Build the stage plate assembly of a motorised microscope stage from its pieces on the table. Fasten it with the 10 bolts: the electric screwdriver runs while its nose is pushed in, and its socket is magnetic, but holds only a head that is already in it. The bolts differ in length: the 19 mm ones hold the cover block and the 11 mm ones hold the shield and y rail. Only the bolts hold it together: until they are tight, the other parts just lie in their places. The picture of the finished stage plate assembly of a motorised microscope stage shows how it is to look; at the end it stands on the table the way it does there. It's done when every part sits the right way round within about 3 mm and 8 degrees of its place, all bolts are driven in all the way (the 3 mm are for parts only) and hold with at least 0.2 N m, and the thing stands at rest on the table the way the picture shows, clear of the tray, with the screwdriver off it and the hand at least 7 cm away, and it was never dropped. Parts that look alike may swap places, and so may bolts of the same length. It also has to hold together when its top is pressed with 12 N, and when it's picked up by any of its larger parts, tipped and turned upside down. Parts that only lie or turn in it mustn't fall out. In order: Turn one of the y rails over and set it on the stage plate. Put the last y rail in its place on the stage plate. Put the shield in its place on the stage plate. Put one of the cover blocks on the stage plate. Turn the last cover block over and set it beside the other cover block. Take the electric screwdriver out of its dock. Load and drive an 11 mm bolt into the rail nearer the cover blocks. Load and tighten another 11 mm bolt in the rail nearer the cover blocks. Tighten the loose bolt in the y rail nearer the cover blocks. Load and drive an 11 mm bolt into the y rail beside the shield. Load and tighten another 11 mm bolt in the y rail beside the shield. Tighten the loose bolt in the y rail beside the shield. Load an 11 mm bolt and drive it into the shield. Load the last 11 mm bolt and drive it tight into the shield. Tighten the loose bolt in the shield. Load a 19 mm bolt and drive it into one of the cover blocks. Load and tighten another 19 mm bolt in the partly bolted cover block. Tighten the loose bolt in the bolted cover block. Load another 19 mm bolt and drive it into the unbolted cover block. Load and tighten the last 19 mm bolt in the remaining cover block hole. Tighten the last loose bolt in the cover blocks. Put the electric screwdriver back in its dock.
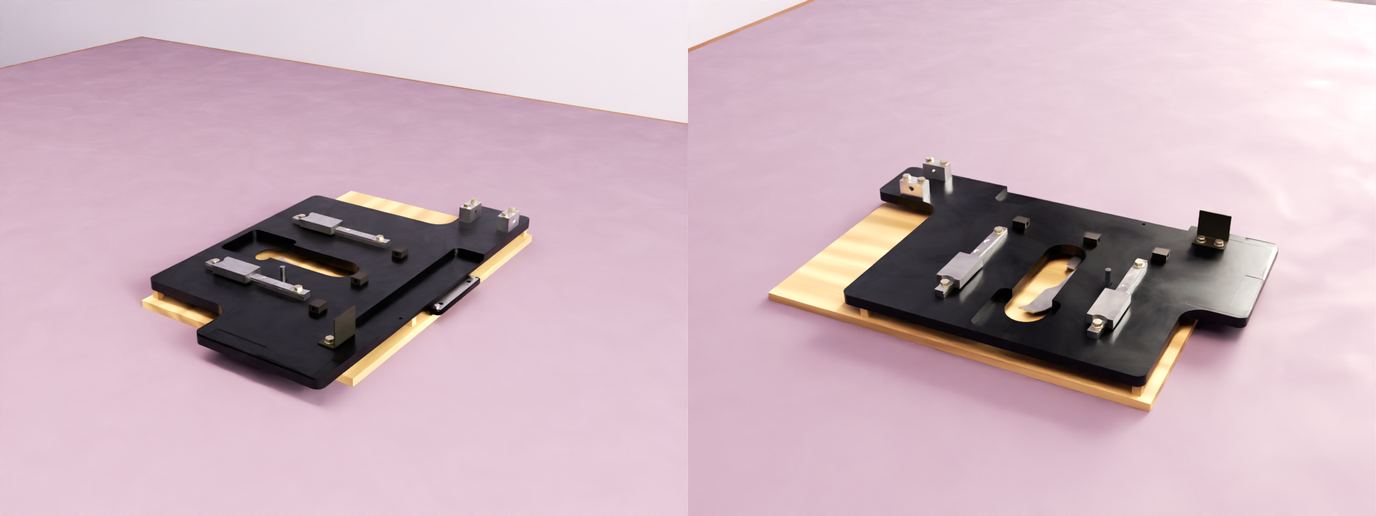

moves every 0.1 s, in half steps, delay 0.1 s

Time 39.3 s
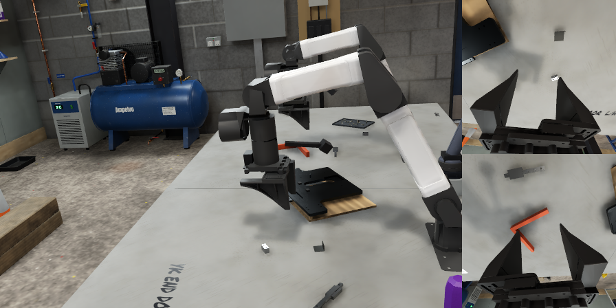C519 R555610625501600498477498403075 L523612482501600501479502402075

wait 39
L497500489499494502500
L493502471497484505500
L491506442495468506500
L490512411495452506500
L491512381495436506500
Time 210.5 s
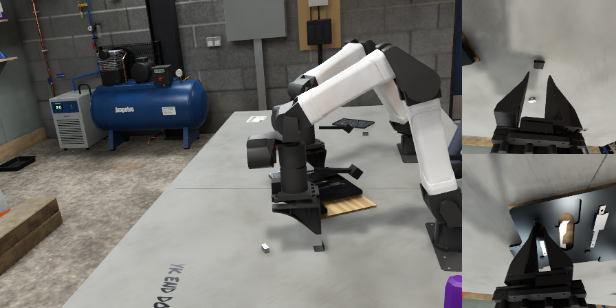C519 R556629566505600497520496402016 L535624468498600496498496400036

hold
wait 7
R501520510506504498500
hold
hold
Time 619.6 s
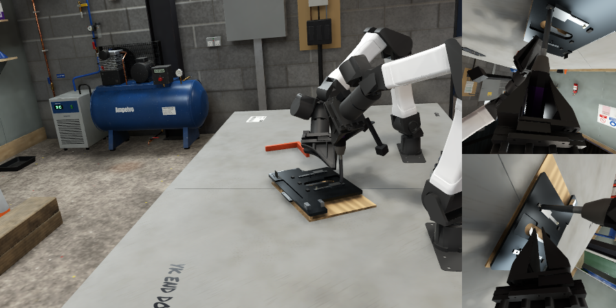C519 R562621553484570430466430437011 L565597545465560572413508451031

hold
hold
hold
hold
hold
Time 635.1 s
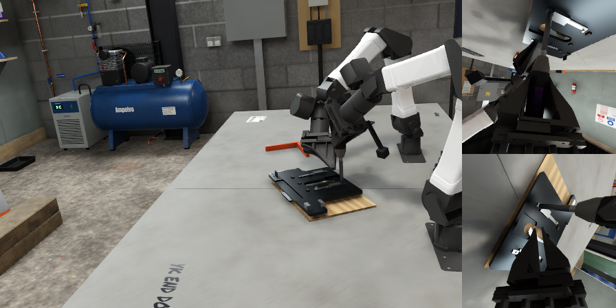C519 R562621553484570430466430437011 L565599545464560571414508450030

L488458516513504509500
L488460516
hold
hold
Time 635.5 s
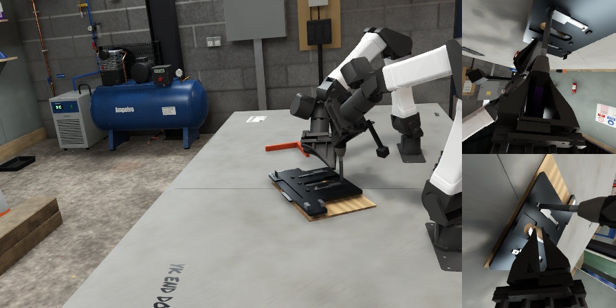C519 R562621553484570430466430437011 L565598545464559572414508450030

hold
hold
hold
hold
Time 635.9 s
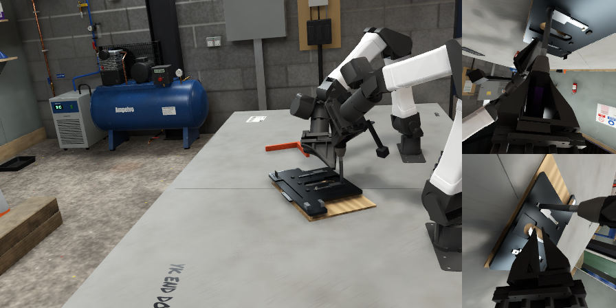C519 R562621553484570430466430437011 L565598545464559572414508450030

hold
hold
hold
hold
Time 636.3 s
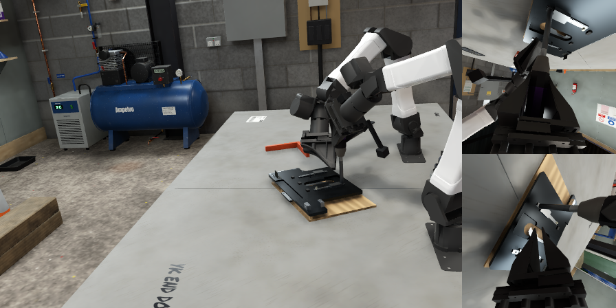C519 R562621553484570430466430437011 L565598545464559572414508450030

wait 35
R499498504501500502500 L488452516513502509500
R524484518498500501500 L488424516517500509500
R541468538502500501500 L479404515517498509500
R545452560514500506500 L462396513515494508500
R521448571534502509500 L438404508515488508500
R470464567561502509500 L413438501513480509500
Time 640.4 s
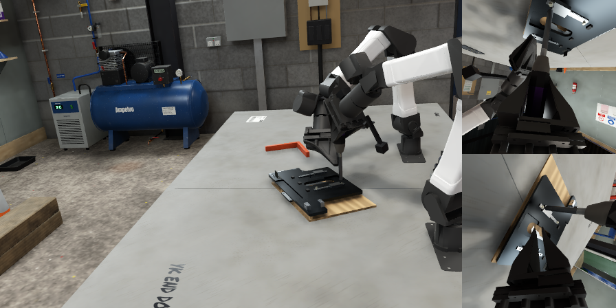C519 R565618557483571431467430437011 L564593545463558573414509449030

R426490558583500506500 L403482490511476507500
R395506548594500507500 L407508484506478505500
R399532532589502503500 L419506489508480506500
R434558509568506498500 L436498496
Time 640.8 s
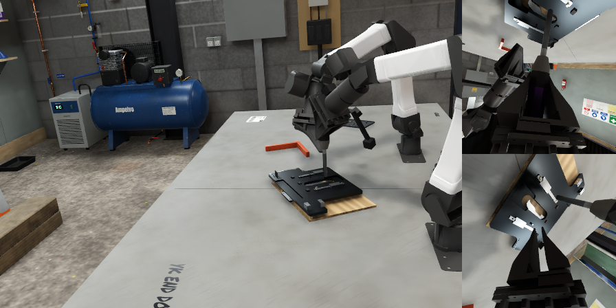C519 R552611561474584453472447420011 L552591541454558567421509439030

R465570494 L454496506514494511500
R484566482 L468498512
R487552477 L477496515
R486534475 L482490518
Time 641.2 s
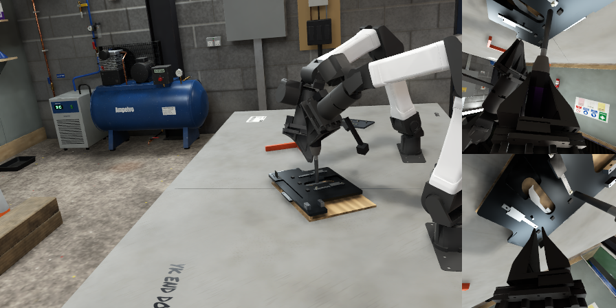C519 R547619560476593473471466411011 L546594539450557565425509435030

R484518480
hold
hold
R480502489 L484480517511502509500
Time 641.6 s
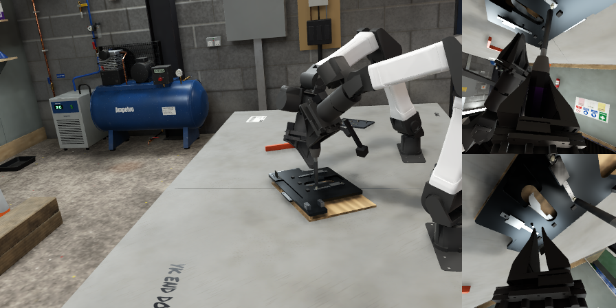C519 R547622558477594476469469410011 L546595539450557565425509435030

hold
hold
hold
hold
hold
hold
L486480517
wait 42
L486480517
L486484515509502508500
L488488514507502508500
L488490514505502509500
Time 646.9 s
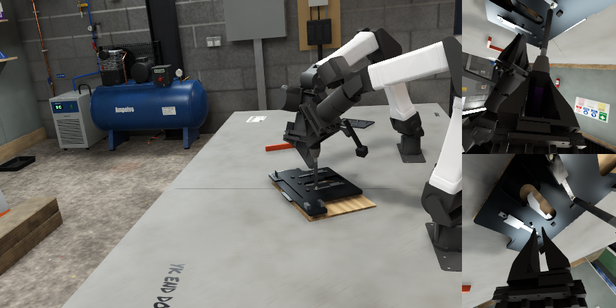C519 R547622558477594476469469410011 L546595539450557565425509435030

L488492514505504509500
hold
hold
L487486512
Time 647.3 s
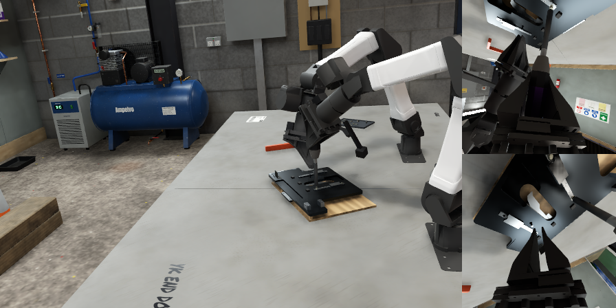C519 R547622558477594476469469410011 L546596539450558565424508435030

hold
hold
hold
hold
hold
hold
hold
hold
hold
hold
hold
hold
hold
hold
hold
hold
hold
hold
L488484514
hold
hold
hold
hold
hold
hold
hold
hold
hold
hold
hold
hold
hold
hold
hold
hold
hold
hold
L488478514511502507500
L488460516516500510500
L489450518517498509500
L489448518
hold
hold
L488448516518498511500
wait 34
L487456519516500510500
L485470521513500509500
L484478522511500507500
L484480522
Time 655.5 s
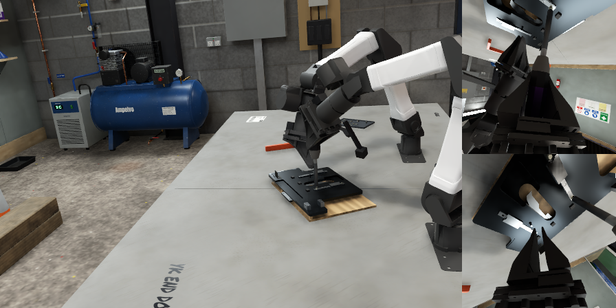C519 R547622557477594476469469410011 L546596539450558565424508435030

L484482522508500506500
hold
L485474521511500507500
hold
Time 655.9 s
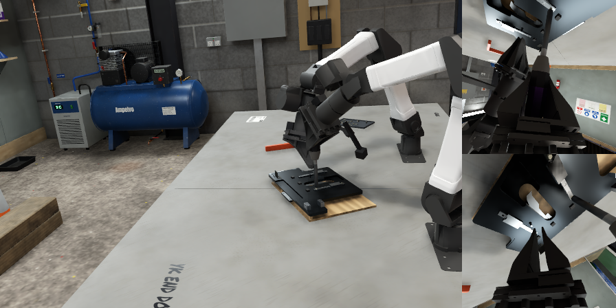C519 R547622557477594476469469410011 L546597539451558565424508435030

hold
hold
hold
hold
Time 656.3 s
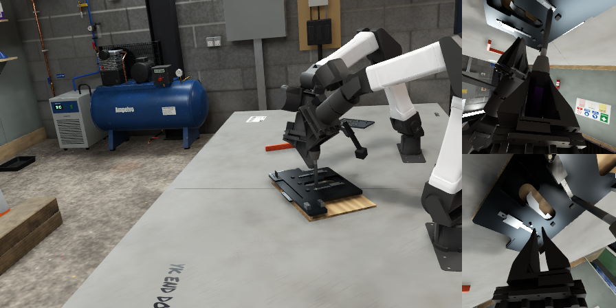C519 R547622557477594476469469410011 L546597539451558565424508435030

hold
hold
hold
hold
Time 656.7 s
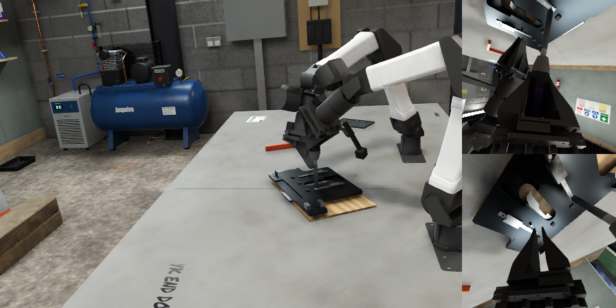C519 R547622557477594476469469410011 L546597539451558565424508435030

hold
hold
hold
hold
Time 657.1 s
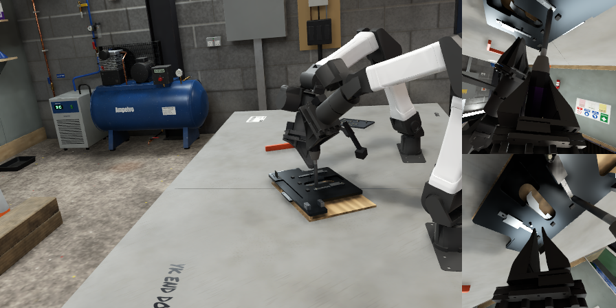C519 R547622557477594476469469410011 L546597539451558565424508435030

hold
hold
hold
hold
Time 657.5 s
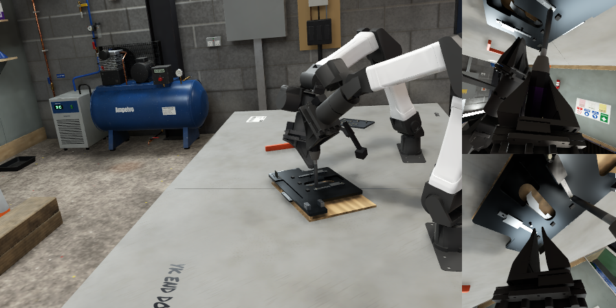C519 R547622557477594476469469410011 L546597539451558565424508435030

hold
hold
hold
hold
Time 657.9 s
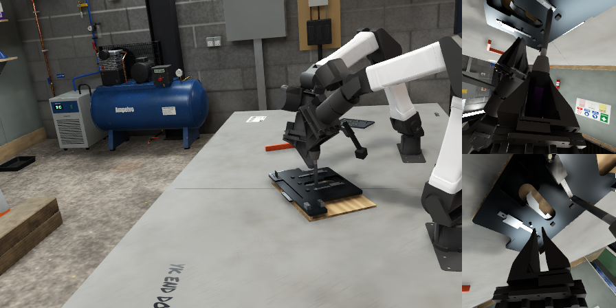C519 R547622557477594476469469410011 L546597539451558565424508435030

hold
hold
hold
hold
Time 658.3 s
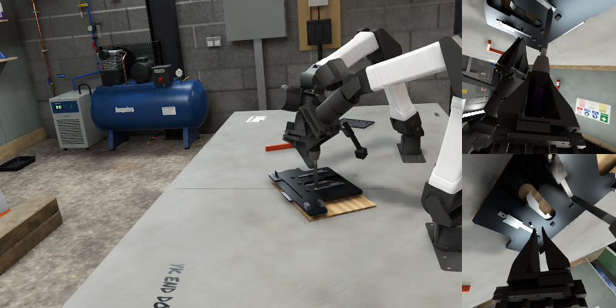C519 R547622557477594476469469410011 L546597539451558565424508435030

hold
hold
hold
hold
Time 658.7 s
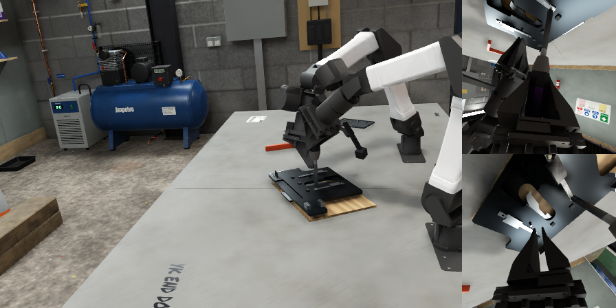C519 R547622557477594476469469410011 L546597539451558565424508435030

hold
hold
hold
hold
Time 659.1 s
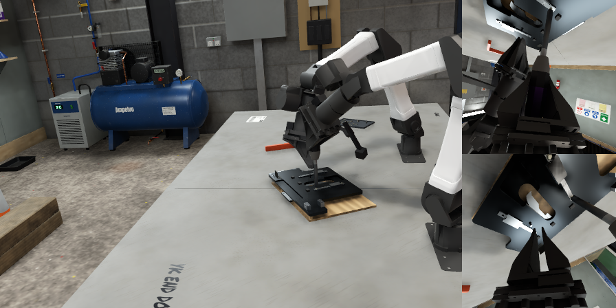C519 R547622557477594476469469410011 L546597539451558565424508435030

hold
hold
hold
hold
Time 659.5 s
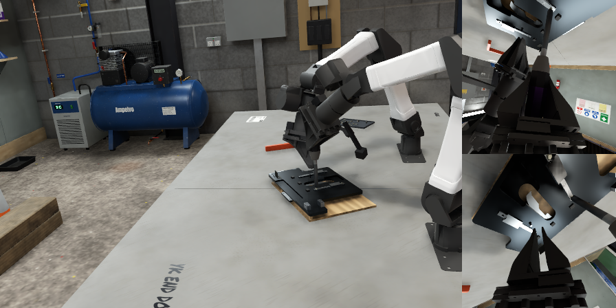C519 R547622557477594476469469410011 L546597539451558565424508435030

hold
hold
hold
hold
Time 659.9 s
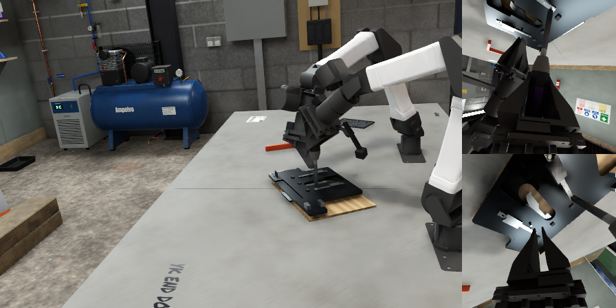C519 R547622557477594476469469410011 L546597539451558565424508435030

hold
hold
hold
hold
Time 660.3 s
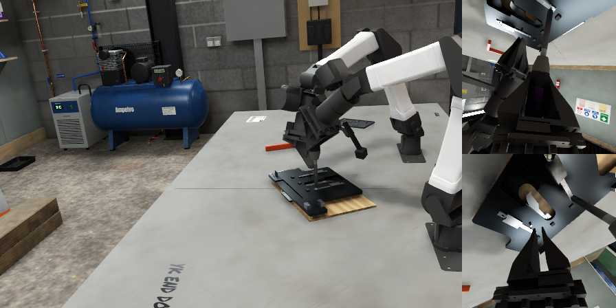C519 R547622557477594476469469410011 L546597539451558565424508435030

hold
R492498502 L488482516508500506500
R508480520498500501500 L499502504500500500500
R520460546 L510528491492500494500
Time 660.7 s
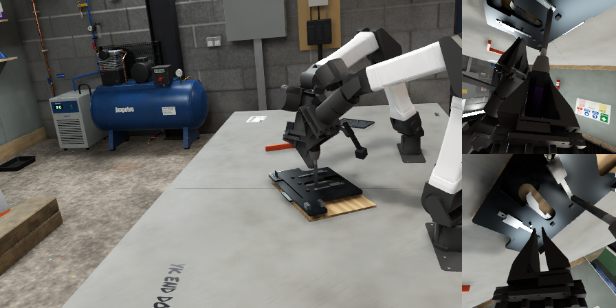C519 R547622557476594476469469410011 L546597539451558565424508435030

R526440578498502501500 L522558477481500485500
R521432613500508500505 L531584464472500477500
R499446642506518498500 L538604453465498473500
R481472658510526497500 L544616445462498470500
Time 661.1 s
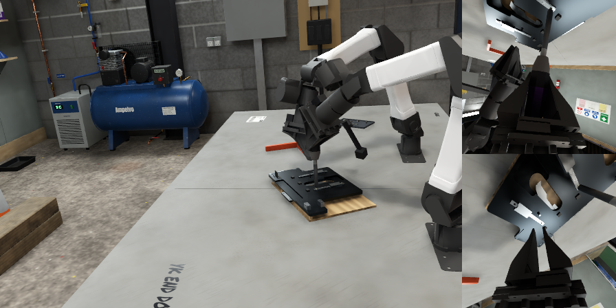C519 R546616567474594476466468412016 L546597539451559564424508436030

R476500662512530492497 L543616443
R473508661510534493500
R473508659510534493500
R476510657510536493500 L543608443
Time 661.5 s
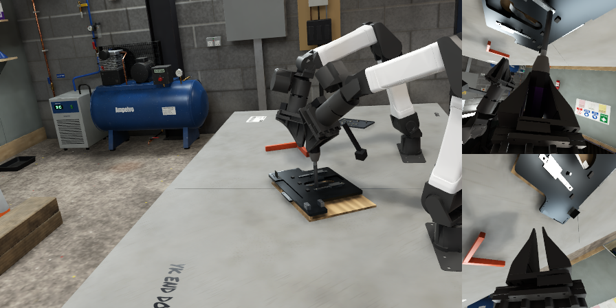C519 R543615590472595484451472418013 L546599539451560564424508435030

R481510660510536491500 L543608443
R493512663510536491500
R505512663510536491500
R517512662509538489500 L543608443
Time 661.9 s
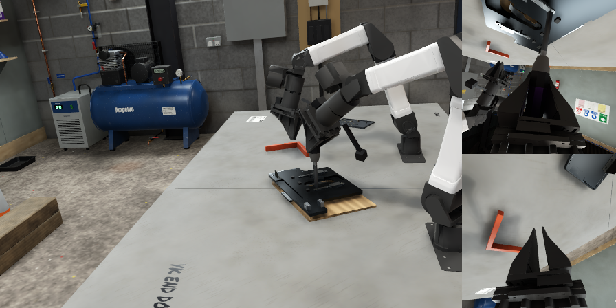C519 R539615612472596493435475428013 L546599539451560564424508435030

R531512658509538489500
R542510652507538489500 L543608443
R552510651507536489500
R560508649507536488500
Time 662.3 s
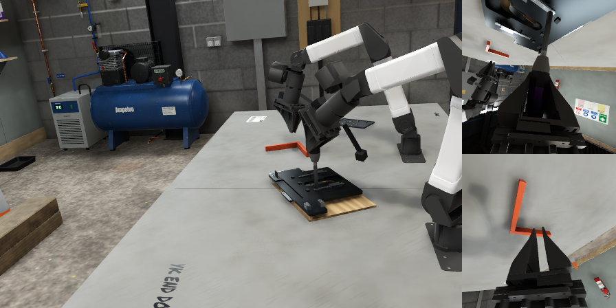C519 R543616635473596501421479442013 L546599539451560564425508435030

R564510650507536488500 L543608443
R572514648504536486500
R578516641504536486500
R591516636502536487500 L543610443
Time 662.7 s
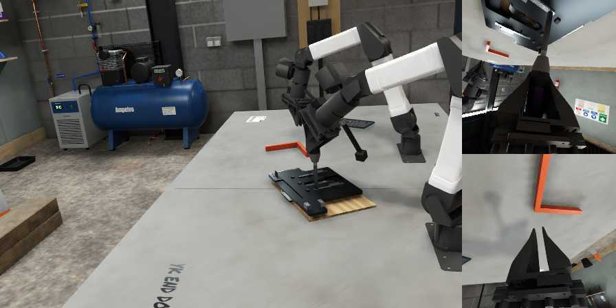C519 R551616656477597508411483459013 L546599539451559564425508435030

R600516631502536487500 L545610442
R609516626502536487500
R615516624502536487500
R619514619500536487500
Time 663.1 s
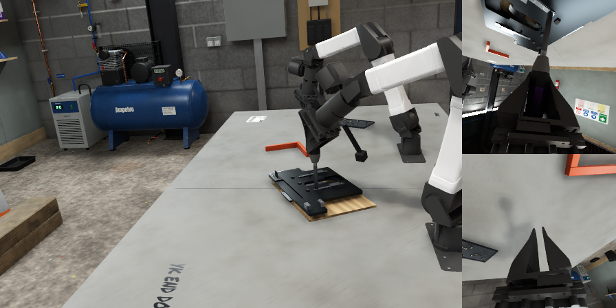C519 R565618674483598513404486477013 L546600539451559564425508435030

R623512611500536485500
R629510601498536486500
R632506590498534486500
R637506580498534486500
